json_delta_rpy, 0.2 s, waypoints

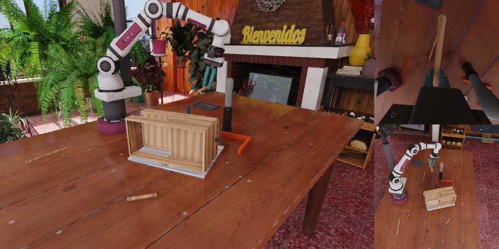R 282 327 192, -23 -8 -97, 91 33 -25, 14. Camera 954 -446 395, -67 65 -36, 69 72 -1

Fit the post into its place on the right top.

{"arm": {"position": {"x": 18.9, "y": -47.6, "z": 15.4}, "rotation": {"roll": 0.0, "pitch": -2.1, "yaw": 0.5}, "grip": 0.00}}
